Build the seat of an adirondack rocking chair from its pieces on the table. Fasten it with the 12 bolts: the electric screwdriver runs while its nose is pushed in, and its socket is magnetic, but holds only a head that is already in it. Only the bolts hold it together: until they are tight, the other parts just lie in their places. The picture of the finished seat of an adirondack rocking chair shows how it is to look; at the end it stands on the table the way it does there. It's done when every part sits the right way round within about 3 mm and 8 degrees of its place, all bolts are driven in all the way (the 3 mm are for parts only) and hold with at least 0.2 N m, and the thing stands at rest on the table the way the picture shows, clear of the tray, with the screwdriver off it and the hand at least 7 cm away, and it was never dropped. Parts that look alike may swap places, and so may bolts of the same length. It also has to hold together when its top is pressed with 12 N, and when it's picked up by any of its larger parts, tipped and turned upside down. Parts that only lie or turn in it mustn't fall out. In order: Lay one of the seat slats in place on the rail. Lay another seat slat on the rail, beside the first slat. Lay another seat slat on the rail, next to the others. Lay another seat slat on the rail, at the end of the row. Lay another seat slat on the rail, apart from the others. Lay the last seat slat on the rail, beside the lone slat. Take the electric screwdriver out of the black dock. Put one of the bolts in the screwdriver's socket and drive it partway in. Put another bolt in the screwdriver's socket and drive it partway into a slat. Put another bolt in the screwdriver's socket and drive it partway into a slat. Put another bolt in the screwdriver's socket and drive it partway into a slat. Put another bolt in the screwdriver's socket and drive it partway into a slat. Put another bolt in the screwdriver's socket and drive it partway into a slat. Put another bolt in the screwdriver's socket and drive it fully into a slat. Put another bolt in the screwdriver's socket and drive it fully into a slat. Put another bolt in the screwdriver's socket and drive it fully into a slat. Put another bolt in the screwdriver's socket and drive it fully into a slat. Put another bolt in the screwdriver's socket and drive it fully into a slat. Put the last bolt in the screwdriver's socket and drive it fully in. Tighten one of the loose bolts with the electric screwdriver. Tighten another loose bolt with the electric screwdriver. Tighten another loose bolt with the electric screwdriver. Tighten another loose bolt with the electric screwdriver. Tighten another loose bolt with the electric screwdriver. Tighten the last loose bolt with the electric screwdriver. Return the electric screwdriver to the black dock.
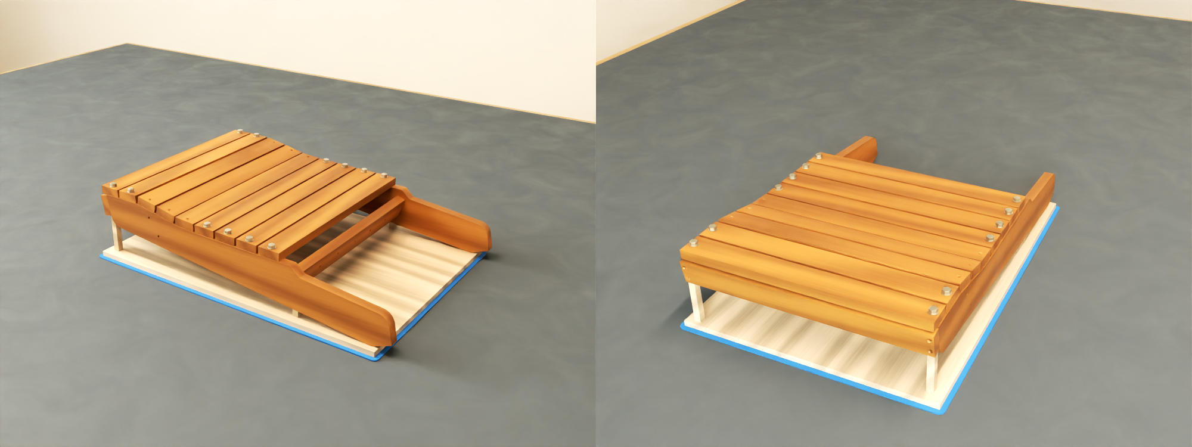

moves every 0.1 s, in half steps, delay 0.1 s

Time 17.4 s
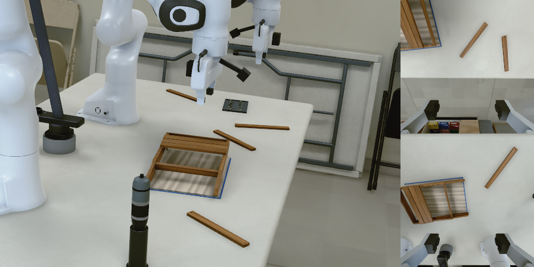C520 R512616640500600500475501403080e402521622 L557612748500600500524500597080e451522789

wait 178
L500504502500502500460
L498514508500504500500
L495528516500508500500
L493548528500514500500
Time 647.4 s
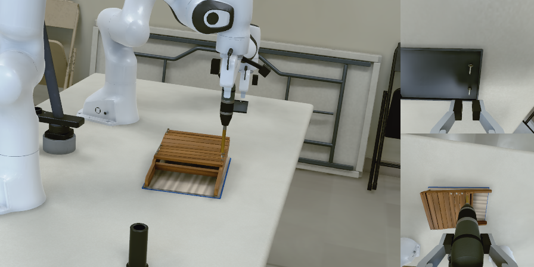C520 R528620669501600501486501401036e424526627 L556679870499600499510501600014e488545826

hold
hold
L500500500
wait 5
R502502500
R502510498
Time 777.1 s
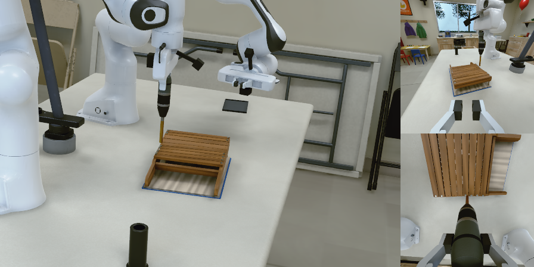C520 R483624690500600501487501401036e394522629 L541638761457506410410499543014e489542820

R499500486
R502502494
hold
R500498498
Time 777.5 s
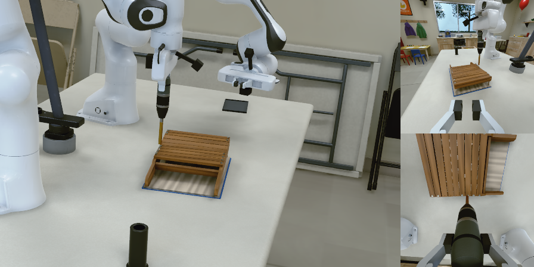C520 R483624687501600501486501401036e392522629 L541638761457506410410499543014e489542820

hold
hold
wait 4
R500500500
R500504500
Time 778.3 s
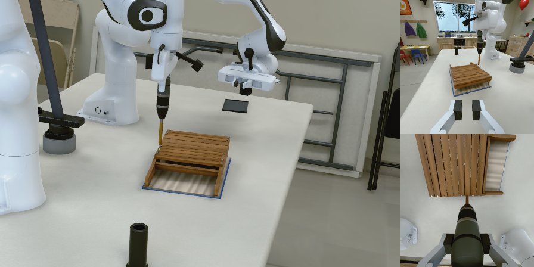C520 R483624687501600501486501401036e392522629 L541638761457506410410499543014e489542820

R498506500
R500504498
R500502498
R500502500
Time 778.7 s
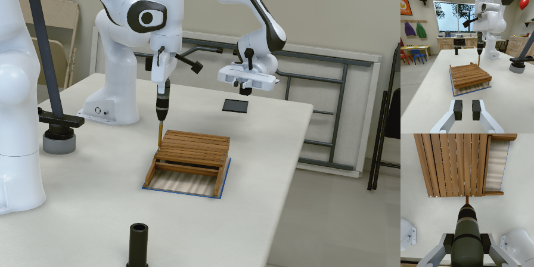C520 R483626687501600501486501401036e393522629 L541638761457506410410499543014e489542820

R500502500
R500502500
hold
hold
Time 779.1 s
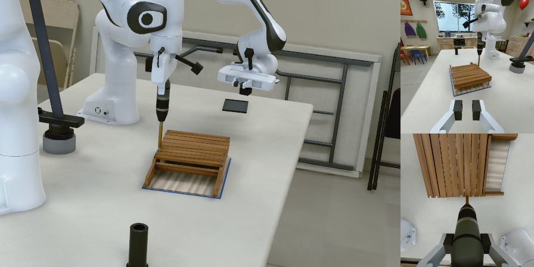C520 R483626687501600501486501401036e393522629 L541638761457506410410499543014e489542820

hold
hold
hold
hold
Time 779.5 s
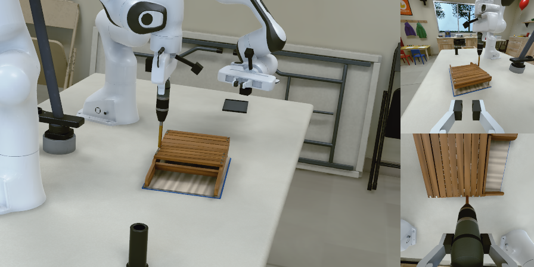C520 R483626687501600501486501401036e393522629 L541638761457506410410499543014e489542820

hold
R500502500
hold
R502502498
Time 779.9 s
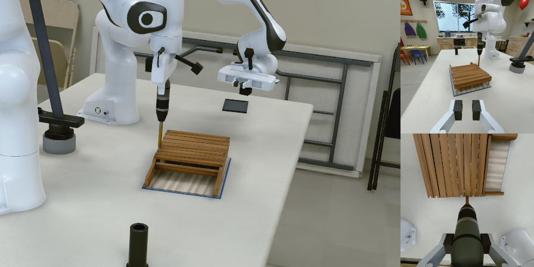C520 R483626687500600501486501401036e393522629 L541638761457506410410499543014e489542820

R504500498
hold
R502502500
R500502500
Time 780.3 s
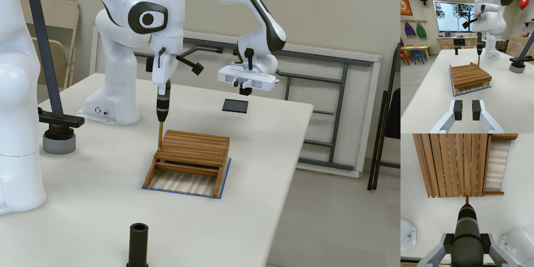C520 R483626687500600501486501401036e393522629 L541638761457506410410499543014e489542820

R498502500
R498504500
R498506502
R500508502
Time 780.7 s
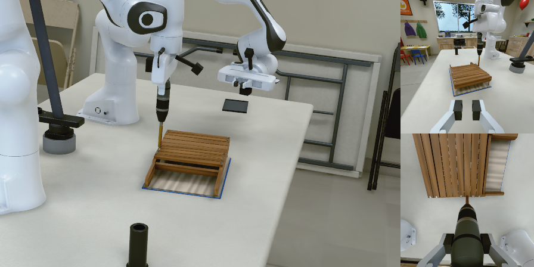C520 R483627687500600501486501401036e393522629 L541638761457506410410499543014e489542820

R500508500
hold
hold
hold
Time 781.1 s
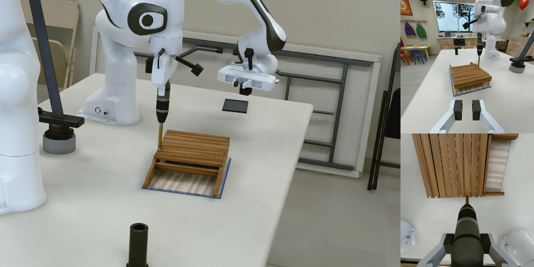C520 R483627687500600501486501401036e394522629 L541638761457506410410499543014e489542820

hold
hold
hold
hold
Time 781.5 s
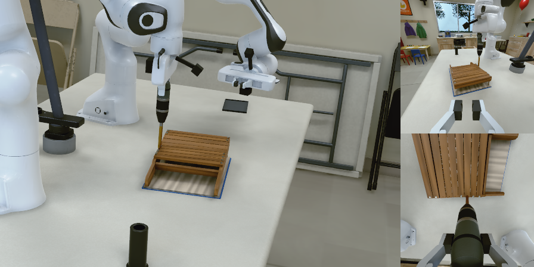C520 R483627687500600501486501401036e394522629 L541638761457506410410499543014e489542820

hold
hold
hold
R498504500
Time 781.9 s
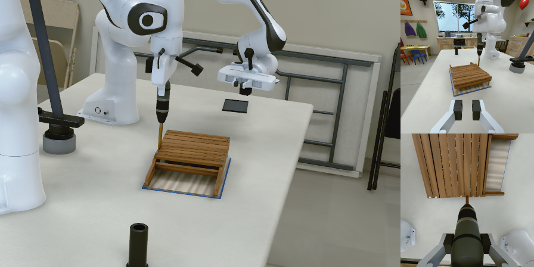C520 R483627687500600501486501401036e394522629 L541638761457506410410499543014e489542820

R498506500
hold
hold
hold
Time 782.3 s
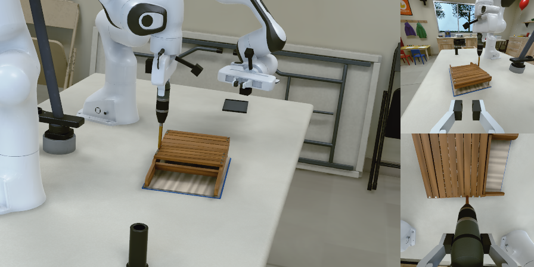C520 R483627687500600501487501401036e394522629 L541638761457506410410499543014e489542820

R498506500
hold
hold
hold
